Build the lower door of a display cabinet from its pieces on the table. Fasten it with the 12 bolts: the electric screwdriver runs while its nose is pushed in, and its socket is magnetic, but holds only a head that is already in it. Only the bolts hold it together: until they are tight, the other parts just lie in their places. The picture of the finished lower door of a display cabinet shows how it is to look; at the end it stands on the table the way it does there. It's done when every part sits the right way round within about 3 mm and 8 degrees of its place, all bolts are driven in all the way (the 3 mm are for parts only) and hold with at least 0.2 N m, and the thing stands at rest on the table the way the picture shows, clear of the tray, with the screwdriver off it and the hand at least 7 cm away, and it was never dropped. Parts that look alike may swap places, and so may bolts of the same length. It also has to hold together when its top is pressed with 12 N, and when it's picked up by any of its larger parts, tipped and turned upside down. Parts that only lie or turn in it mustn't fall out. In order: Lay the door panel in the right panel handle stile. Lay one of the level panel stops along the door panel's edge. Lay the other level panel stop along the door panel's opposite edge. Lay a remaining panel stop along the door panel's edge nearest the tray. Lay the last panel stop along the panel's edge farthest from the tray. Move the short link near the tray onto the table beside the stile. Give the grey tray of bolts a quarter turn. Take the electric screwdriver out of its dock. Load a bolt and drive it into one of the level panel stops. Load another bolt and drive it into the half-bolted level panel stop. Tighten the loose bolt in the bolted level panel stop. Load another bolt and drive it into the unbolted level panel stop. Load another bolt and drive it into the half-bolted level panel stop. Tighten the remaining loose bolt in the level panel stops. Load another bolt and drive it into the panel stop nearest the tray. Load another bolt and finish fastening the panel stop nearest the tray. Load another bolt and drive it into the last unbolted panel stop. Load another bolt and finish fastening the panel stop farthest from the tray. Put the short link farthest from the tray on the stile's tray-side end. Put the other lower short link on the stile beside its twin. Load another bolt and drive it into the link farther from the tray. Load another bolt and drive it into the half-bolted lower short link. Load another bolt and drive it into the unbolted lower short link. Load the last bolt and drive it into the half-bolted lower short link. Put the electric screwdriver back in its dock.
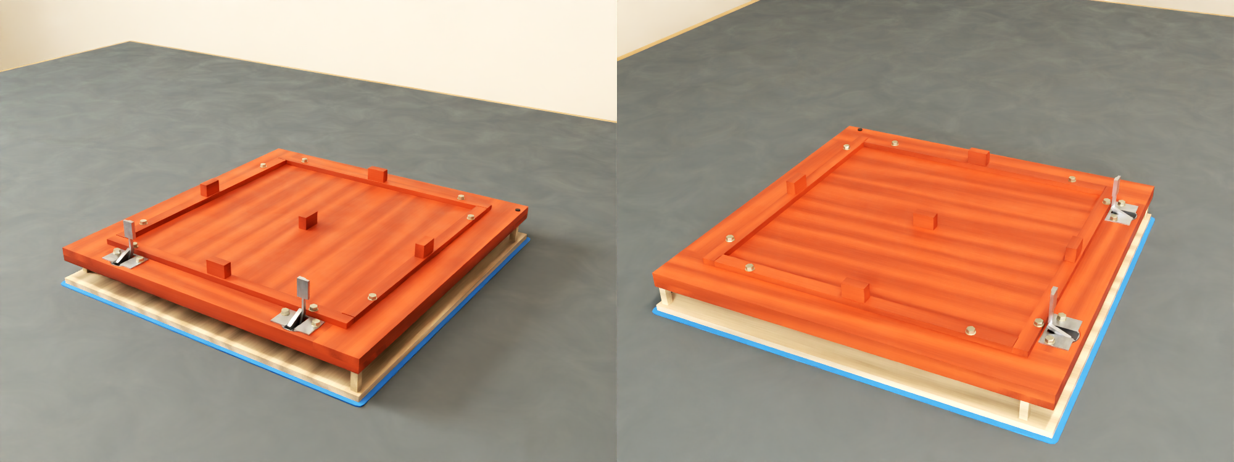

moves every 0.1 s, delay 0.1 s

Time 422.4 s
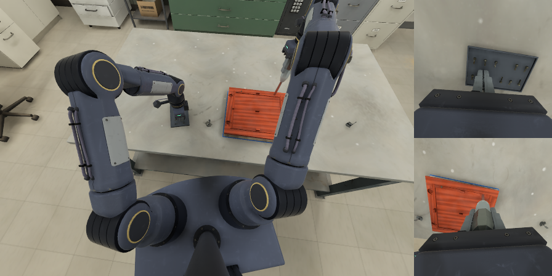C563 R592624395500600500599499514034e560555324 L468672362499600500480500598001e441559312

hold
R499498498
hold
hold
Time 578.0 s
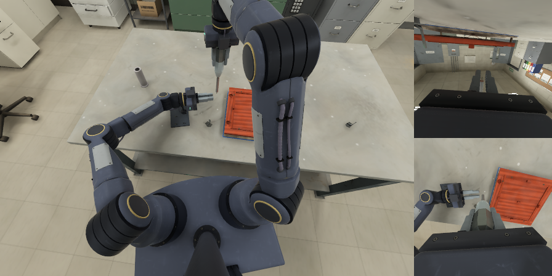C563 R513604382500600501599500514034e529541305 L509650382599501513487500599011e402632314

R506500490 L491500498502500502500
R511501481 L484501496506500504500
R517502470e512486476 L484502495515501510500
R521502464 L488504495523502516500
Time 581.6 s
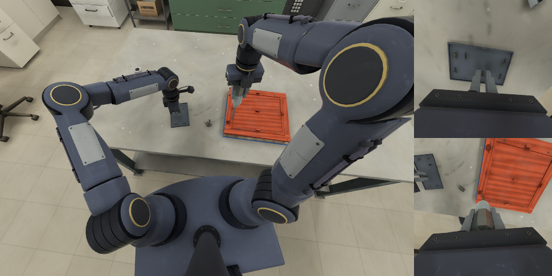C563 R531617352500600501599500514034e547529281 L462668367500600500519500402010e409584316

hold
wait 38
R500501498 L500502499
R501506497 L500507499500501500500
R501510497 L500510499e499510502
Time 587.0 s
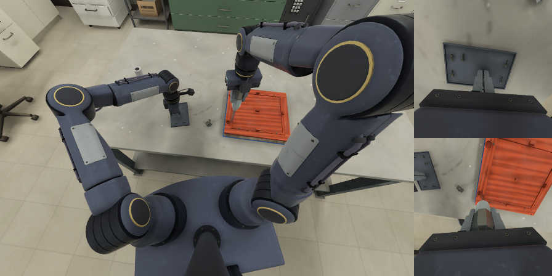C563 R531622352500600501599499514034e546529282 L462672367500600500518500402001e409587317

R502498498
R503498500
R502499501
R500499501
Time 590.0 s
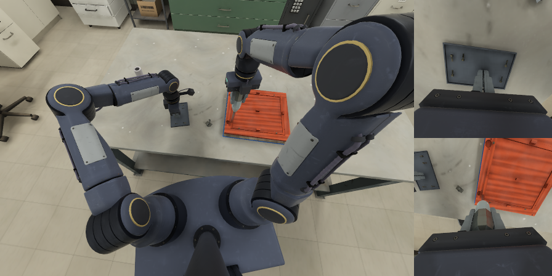C563 R531624352500600501599500514034e546529283 L462672367500600500518500402001e409587317

R500500499 L500483499
R501502499 L502475500501497498500
R501503499 L505472501501492496500
R501504499 L509479502500484493500
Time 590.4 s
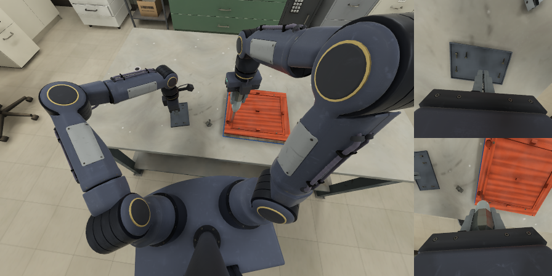C562 R532624352500600500599500514034e546529284 L464662368504600501527500404001e408582315

R501504500 L514489503499476489500e493502497
L516496504498471486500
R501503499 L516497505497470486500
R501503498 L516496505496470486500
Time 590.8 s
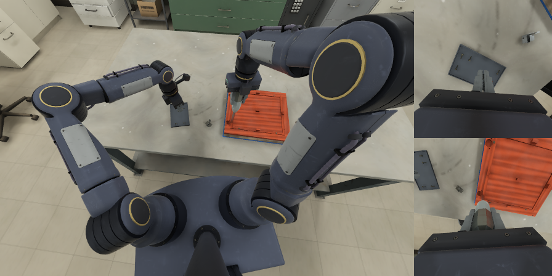C562 R532625352500600500599500514034e546530284 L470660370521598503559490420001e405583313

R501503497 L517496504494471485500
R500503498 L516497504493472485500e491510498
R499503499 L516496504492472485500
L516496504490473485500
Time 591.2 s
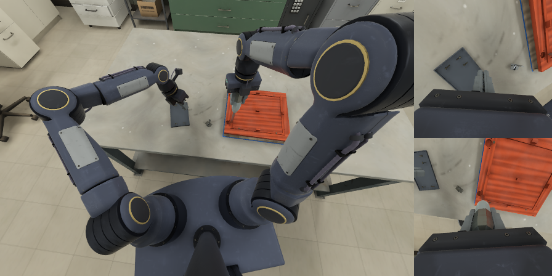C562 R531625352500600501599500514034e545529284 L477659372540592506583467454001e402586312

R500503500 L516496504488474485500
L516496505487474485500
R502503500 L517495504486475484500
R502503499 L516495504485475484500e494515500
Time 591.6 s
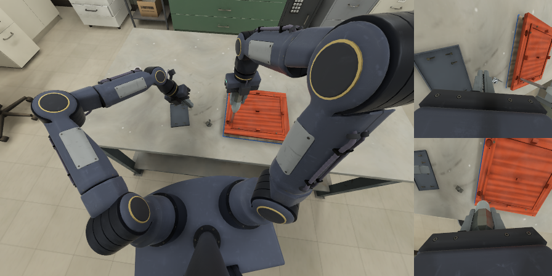C562 R531625352500600500599500514034e545530285 L484657374557582508582443496001e400589312

R501503498 L515495505484477484500
L516495504483478484500
L515495504482479484500
R501503499 L515495504480480484500
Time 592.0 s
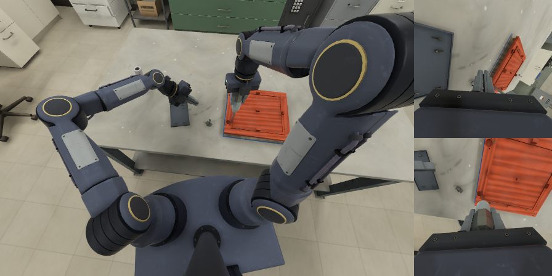C562 R531625352500600501599500514034e546529284 L492655377574567511557430544001e398595313

L515495504479481483500
R501504499 L515495503479483483500
L515494504478483483500
L515494504477485484500e500522503
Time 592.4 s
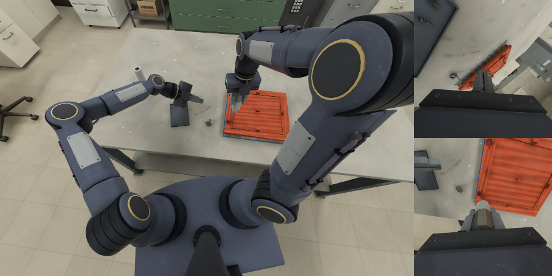C562 R532625352500600500599500514034e545530284 L498653379586550512524441577001e398602314

Re496499503 L516495504476486483500
R500504499 L515495504475487483500
L514495504474488483500
L513494504476491484500
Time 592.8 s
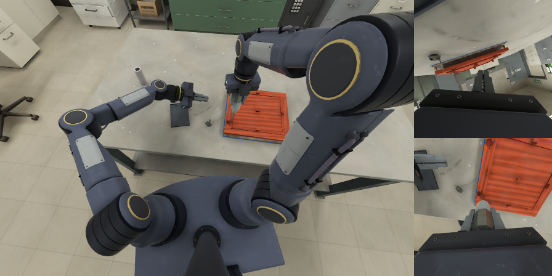C562 R531626352500600500599499514034e545530284 L504651380593534513499468595001e399612315

R501504499 L513495503477493484500
L510495503481494487500
L507496502487496491500
L504498501493498495500
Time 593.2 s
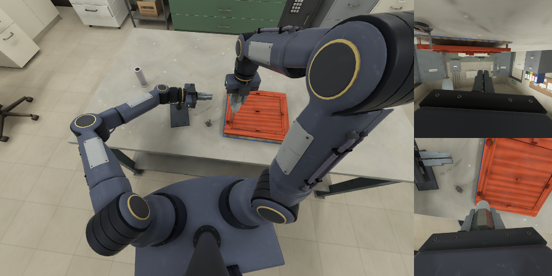C562 R531626352500600500599500514034e545530285 L508649382597520514487497599001e401619316

hold
hold
L500499499500500500500
hold
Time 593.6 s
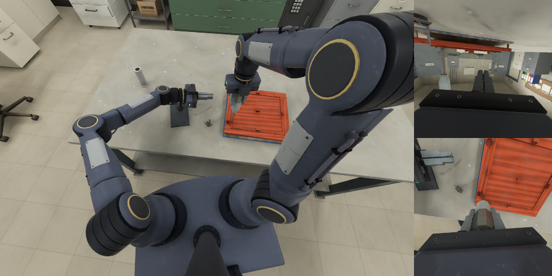C562 R532626352500600500599500514034e545530285 L508649382597518514486500599001e401620316

hold
hold
hold
R501502499
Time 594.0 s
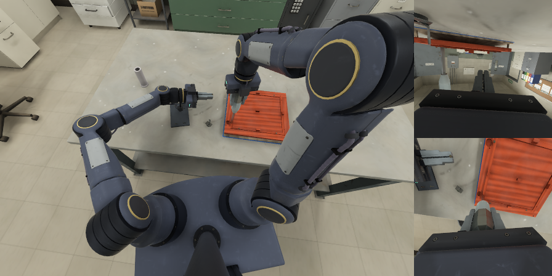C562 R531626352500600500599500514034e545530285 L508649382597518514486500599001e401620316

R501500499
R500499499
R500499499
R500499499
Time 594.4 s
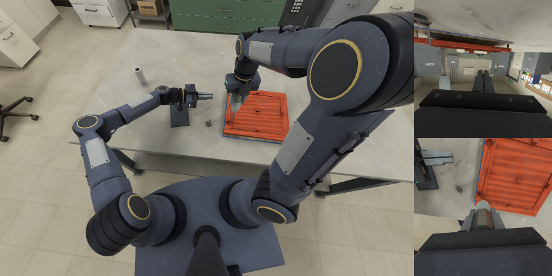C563 R531625352501600500599499514034e545530284 L508649382597518514486500599001e401620316

hold
hold
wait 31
R501498499
R501490499
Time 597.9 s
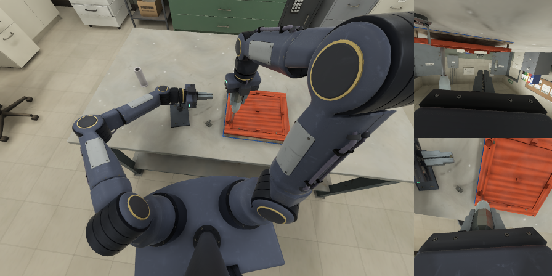C563 R531625352500600500599500514034e545529284 L508649382597518514486500599001e401620316

R501479499
R500466498
R499459500
R495459505
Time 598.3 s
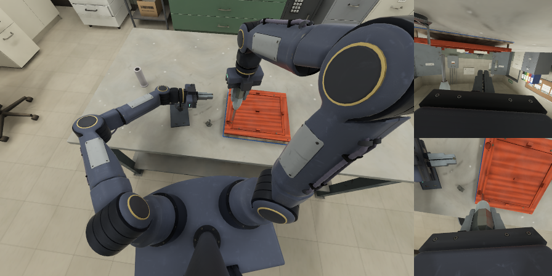C563 R531615352500600501599500514034e549528279 L508649382597518514486500599001e401620316

R489465513
R479476524 L500500499
R472487532
R468493537
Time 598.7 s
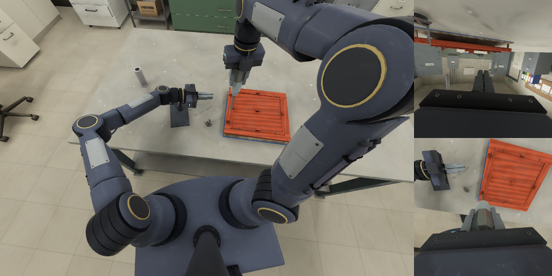C563 R525603360500600500599500514034e541530286 L508649382597518514486500599001e401620316

R467495538e462519536
R468495538
R472495533
R480496524
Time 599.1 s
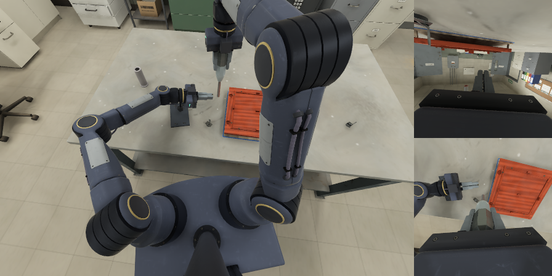C563 R511601376501600500599499514034e527539301 L508649382597518514486500599001e401620315

R487497515
R494497507
hold
hold
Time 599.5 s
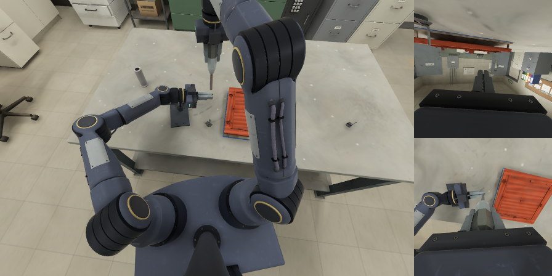C563 R506600382500600500599499514034e525543305 L508649382597518514486500599001e401620315

hold
hold
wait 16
R502502498
R505510498
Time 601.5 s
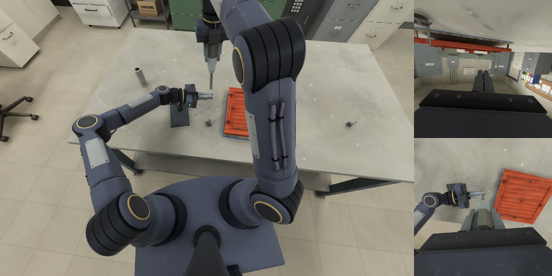C563 R506601382500600501599499514034e525542305 L508649382597518514486500599001e401620315

R506516498
R504515498
R502511497
R501506497 L500498499
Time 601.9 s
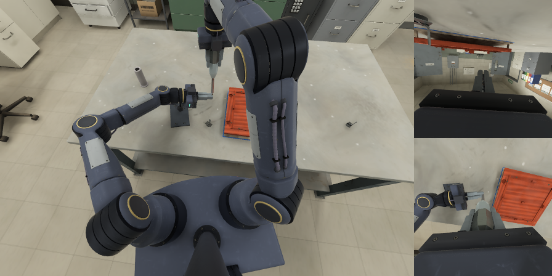C563 R508607382500600501599499514034e525542305 L508649382597518514486500599001e401620315

R501502498
R501500500 L501498499
hold
R500501500
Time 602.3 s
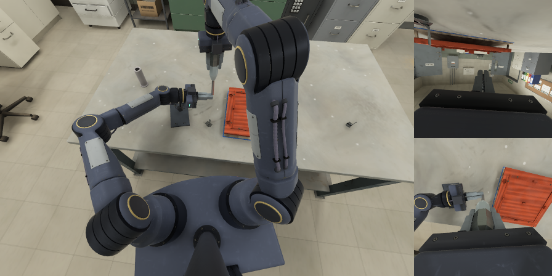C563 R508608382500600500599500514034e525542305 L508649382597519514486500599001e401620316

R499501500
R500503499
R500505498
R501505498
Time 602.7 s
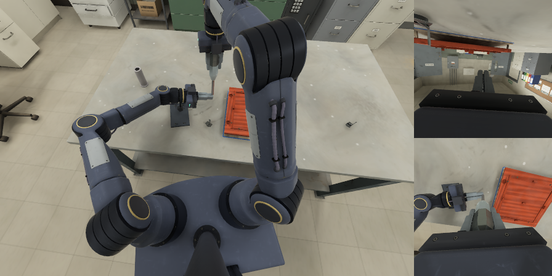C563 R508609382501600500599499514034e525542305 L508650382597519514486500599001e401620316

R500504499 L501497499500500498500
L501496499501500494500
L501497499501500492500
R500502498 L501497499502500491500
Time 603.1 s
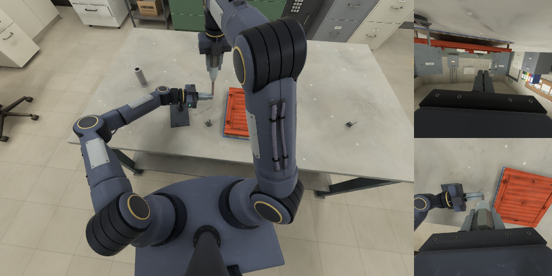C563 R508610382501600500599499514034e525542305 L508650382598514514486500599001e401624315

R501502498 L502497498502500491500
L501497499501500491500
L501497499501500493500
hold
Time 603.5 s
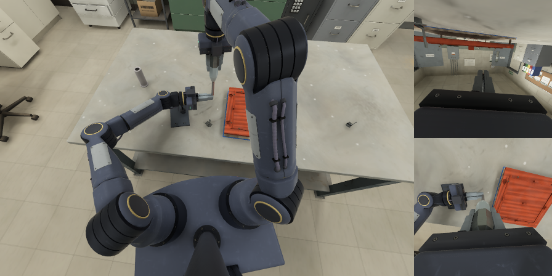C563 R508610382500600501599499514034e525542305 L509650382599503514486501599002e402632314

hold
R500500499
R500499499
R500498499
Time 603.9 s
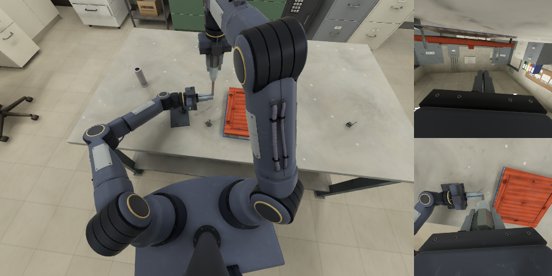C563 R508610382501600500599499514034e525542305 L509649382599501514486500599001e402633313

R501498499
hold
hold
R500499499
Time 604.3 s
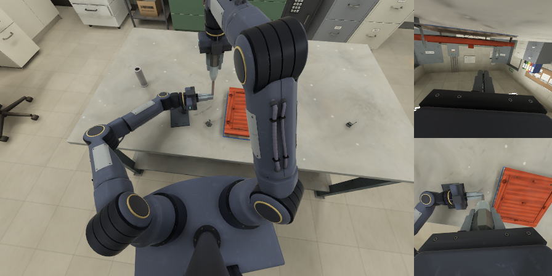C563 R508609382501600500599499514034e525542305 L509649382599501514486500599001e402633313

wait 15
R500498499
L500499499500500500515
L500499499500500500506
hold
hold
hold
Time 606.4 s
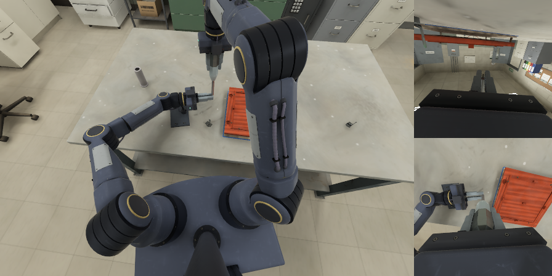C563 R508609382500600501599499514034e525542305 L509649382599501514486500599016e402633313

hold
hold
L501500499500500500497
hold
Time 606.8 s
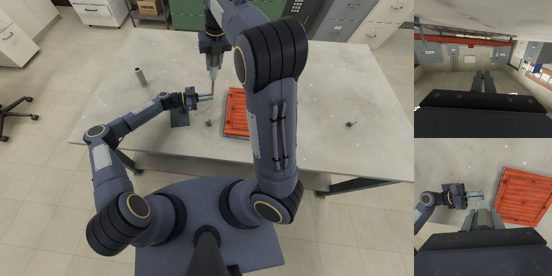C563 R508609382501600500599499514034e525542305 L509649382599501514486501599006e402633313

hold
R500497499 L500499499
R501495499
R501492499
R502488499
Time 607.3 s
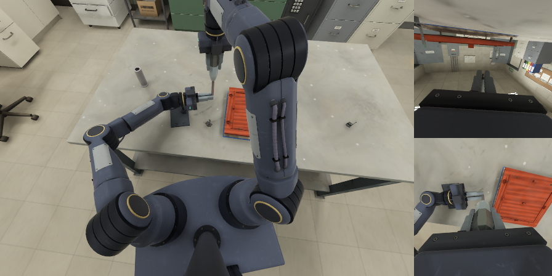C563 R508608382500600500599500514034e525542305 L509649382599500514486501599006e402633313

R504486499
R508489499
R511493500
R512496501
